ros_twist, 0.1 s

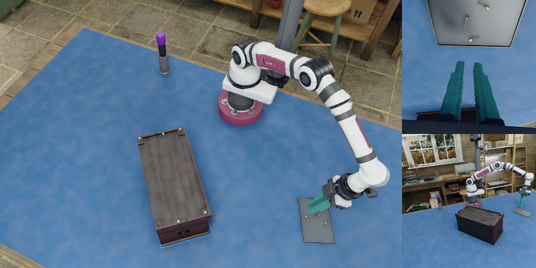R 323 349 84, 12 -35 -93, 95 32 0, 13. Camera 835 221 1068, -51 -24 -82, -42 91 0

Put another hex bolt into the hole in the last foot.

twist: {linear: {x: -0.060, y: 0.093, z: -0.090}, angular: {x: 0.38, y: 0.10, z: -0.33}}
gripper: {position: 0.013}
